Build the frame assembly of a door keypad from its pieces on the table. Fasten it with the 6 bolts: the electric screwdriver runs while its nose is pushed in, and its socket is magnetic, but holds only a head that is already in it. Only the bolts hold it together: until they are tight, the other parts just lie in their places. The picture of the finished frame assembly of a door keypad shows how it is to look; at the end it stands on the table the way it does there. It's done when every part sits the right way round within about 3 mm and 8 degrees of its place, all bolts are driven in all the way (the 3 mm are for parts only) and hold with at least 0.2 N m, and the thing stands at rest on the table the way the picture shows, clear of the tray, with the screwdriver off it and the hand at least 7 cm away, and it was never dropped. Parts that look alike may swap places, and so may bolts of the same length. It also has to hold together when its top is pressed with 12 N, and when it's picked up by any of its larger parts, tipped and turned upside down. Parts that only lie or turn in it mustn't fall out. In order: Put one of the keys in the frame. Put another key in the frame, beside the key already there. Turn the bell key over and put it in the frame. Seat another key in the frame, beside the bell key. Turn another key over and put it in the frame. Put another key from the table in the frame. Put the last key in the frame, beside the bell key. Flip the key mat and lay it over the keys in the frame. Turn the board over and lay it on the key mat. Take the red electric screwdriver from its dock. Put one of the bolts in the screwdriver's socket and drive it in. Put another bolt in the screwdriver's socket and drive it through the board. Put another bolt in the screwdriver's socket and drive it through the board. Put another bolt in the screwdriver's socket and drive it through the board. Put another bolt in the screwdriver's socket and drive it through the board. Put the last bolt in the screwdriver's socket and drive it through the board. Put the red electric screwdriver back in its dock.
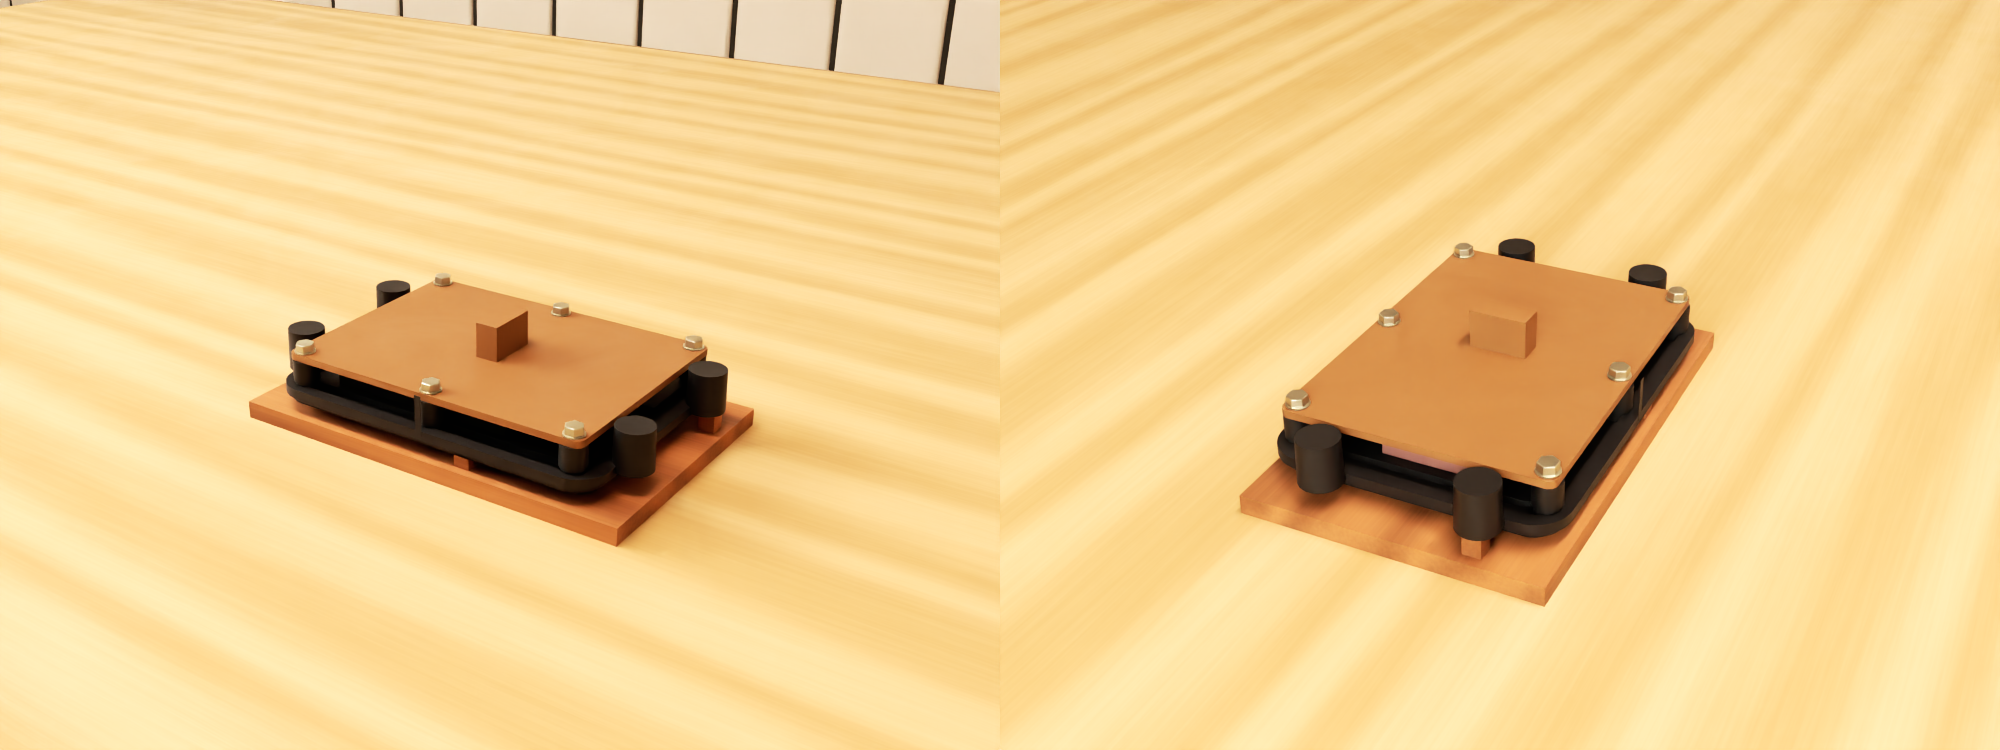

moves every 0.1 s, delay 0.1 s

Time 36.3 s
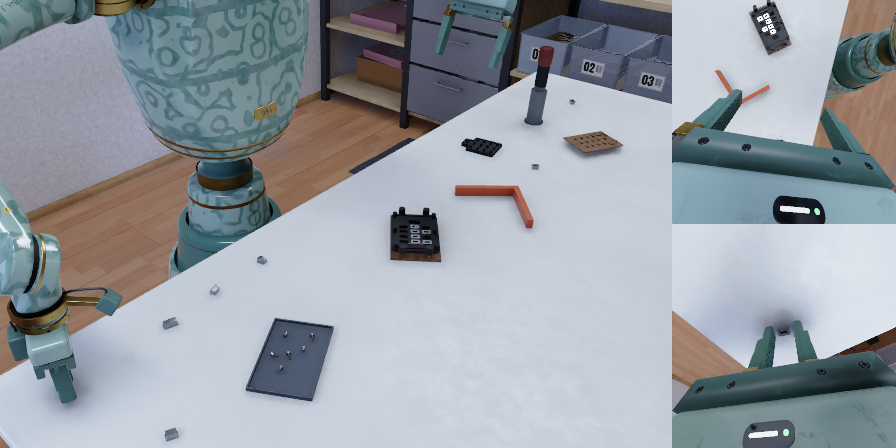C534 R407669400500600500545500411026e372564438 L563603549472591469425500566110e558557636

hold
R499499500
hold
R500499501500500500497
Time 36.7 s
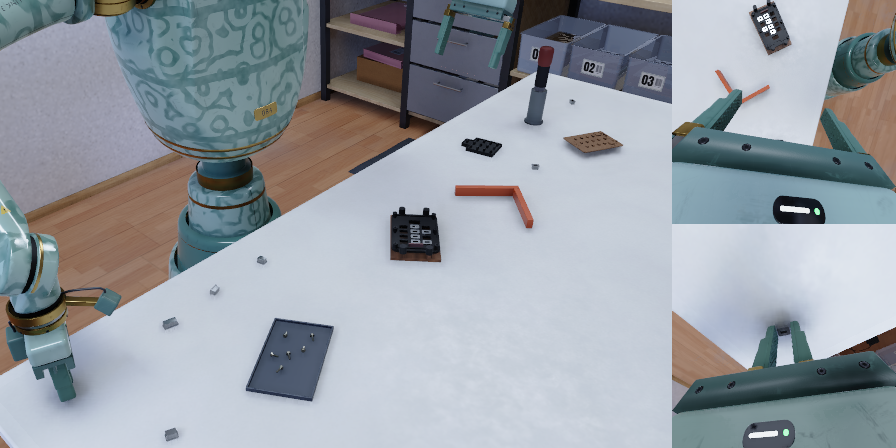C534 R407669400501600500545500411019e372564439 L563603549472591469425500566110e558557636

hold
R500500500
R500500500500500500492
hold
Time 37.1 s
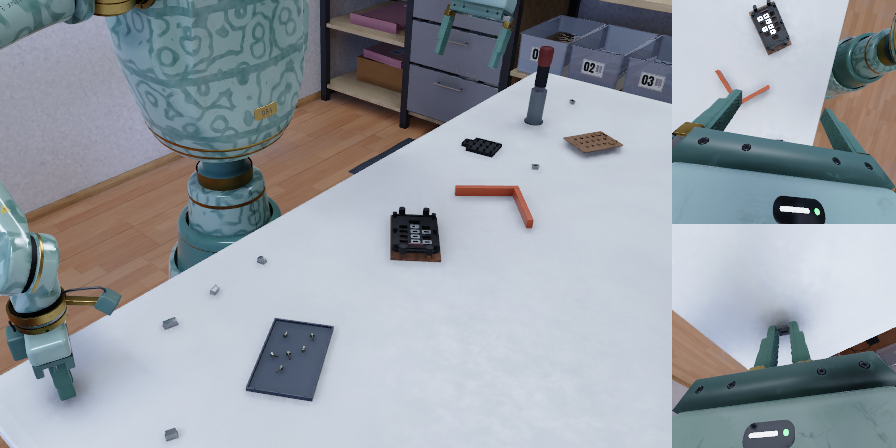C534 R407668400501600500545500411016e372564439 L563603549472591469425500566110e558557636

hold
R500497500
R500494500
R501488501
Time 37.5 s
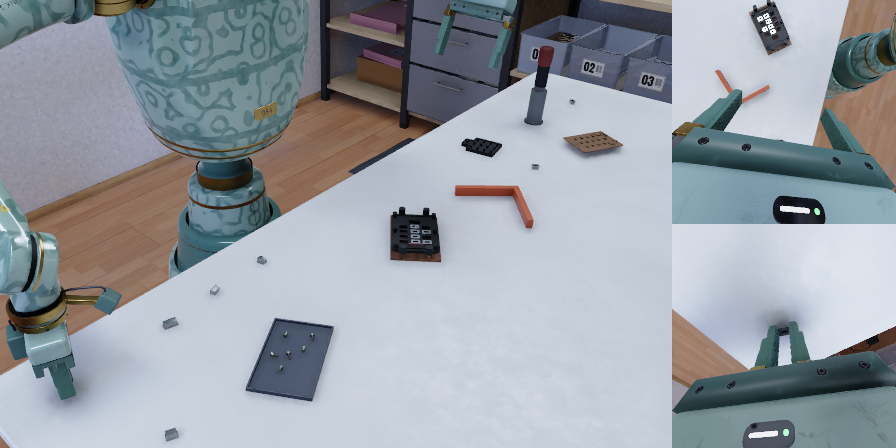C534 R407668400501600500545500411015e372563439 L563603549472591469425500566110e558557636

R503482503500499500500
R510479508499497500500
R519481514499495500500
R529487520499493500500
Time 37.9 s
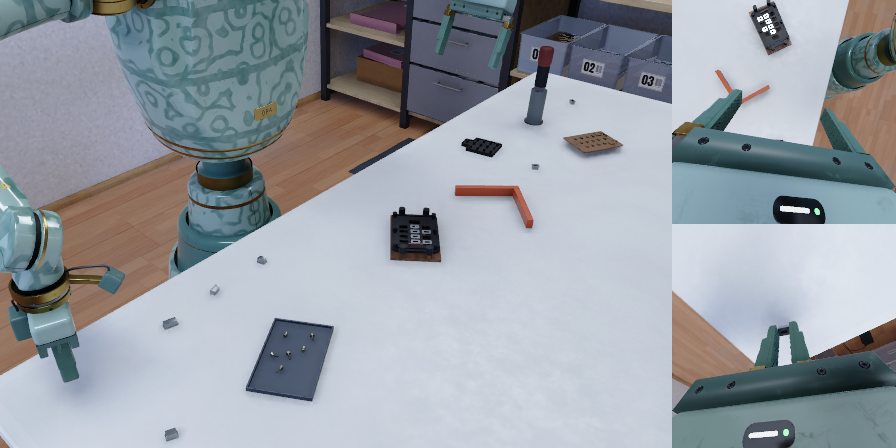C534 R410660403501600499548499412015e368561441 L563603549472591469425500566110e558557636

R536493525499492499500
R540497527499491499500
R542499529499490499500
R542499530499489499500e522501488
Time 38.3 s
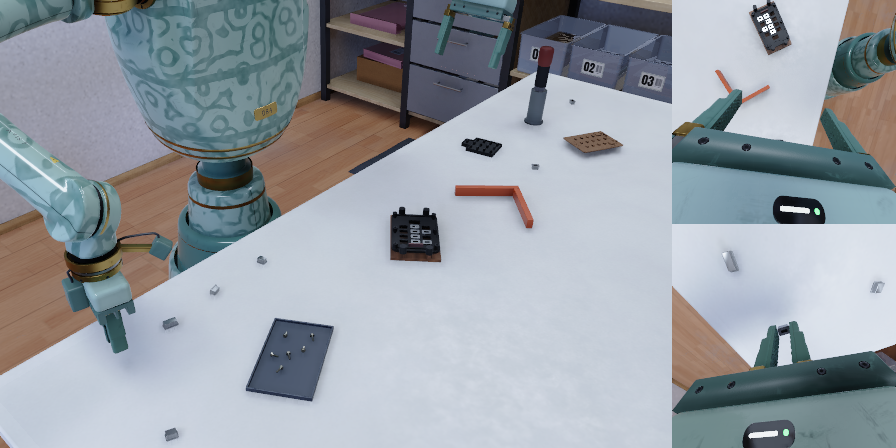C534 R426658413502600497558497419016e370561439 L563603549472591469425500566110e558557636

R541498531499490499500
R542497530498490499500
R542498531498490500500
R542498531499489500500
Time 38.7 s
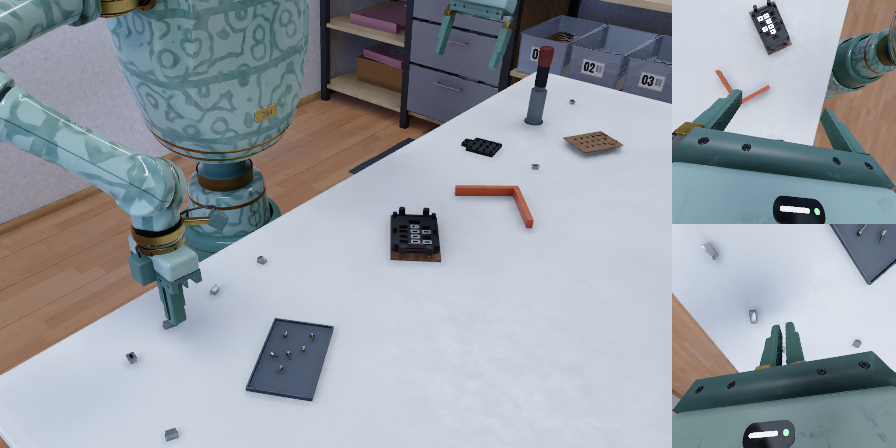C534 R444657426503600495570494429007e381562434 L563603549472591469425500566110e558557636

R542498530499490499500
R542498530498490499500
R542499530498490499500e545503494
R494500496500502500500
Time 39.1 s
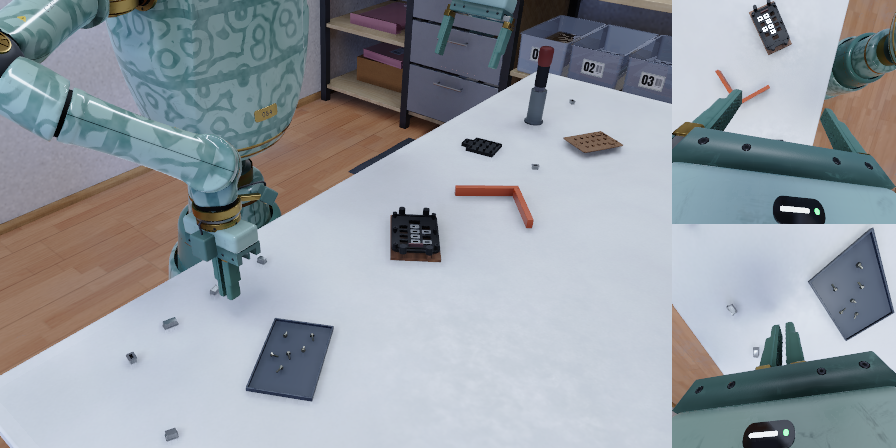C534 R462657439504600493580492440007e397564430 L563603549472591469425500566110e558557636

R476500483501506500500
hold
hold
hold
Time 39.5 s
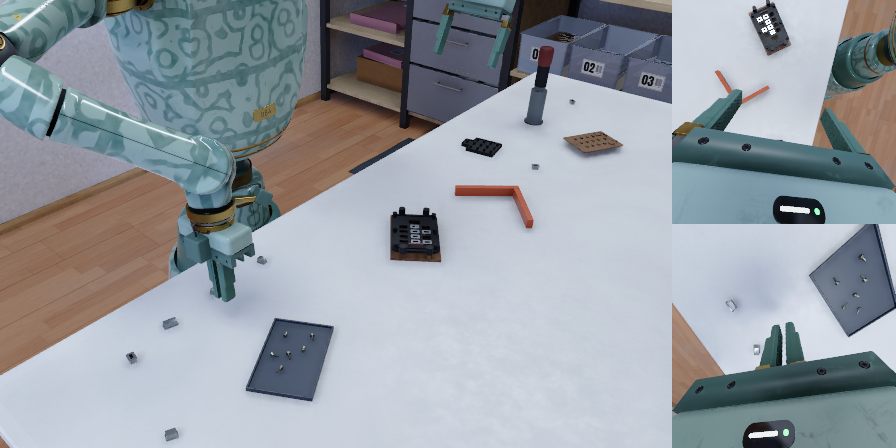C534 R458657436504600494578492438007e396564430 L562603549472591469425500566110e558557636

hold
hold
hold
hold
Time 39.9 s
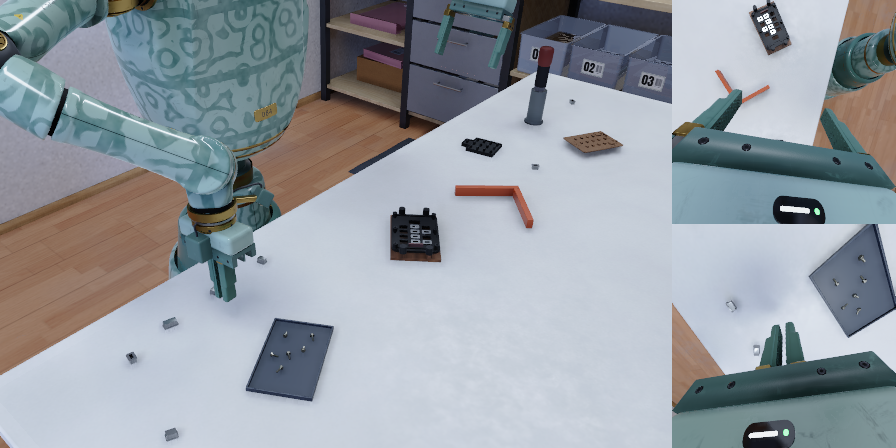C534 R458657436504600494578493438007e396564430 L563603549472591469425500566110e558557636

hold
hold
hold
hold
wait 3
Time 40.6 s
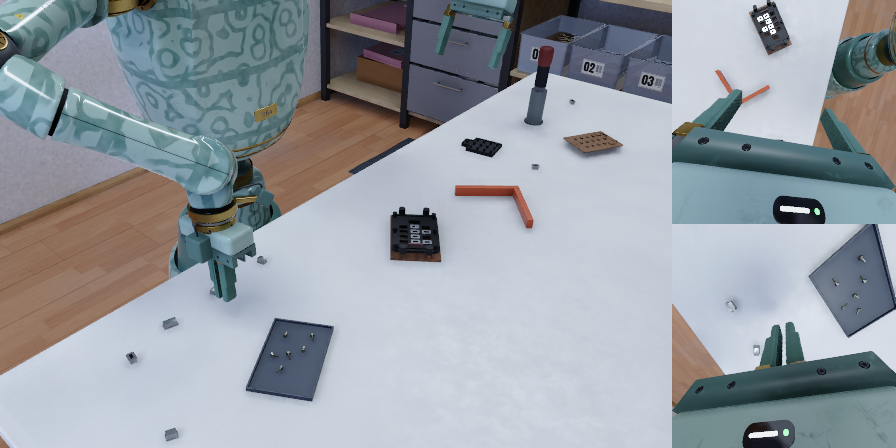C534 R458657436504600494578493438007e396564430 L563603549472591469425500566110e558557636

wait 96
R498499499
R494499497501502500500
R487499493501505500540
R477499486502509501540
R468500481503512501539
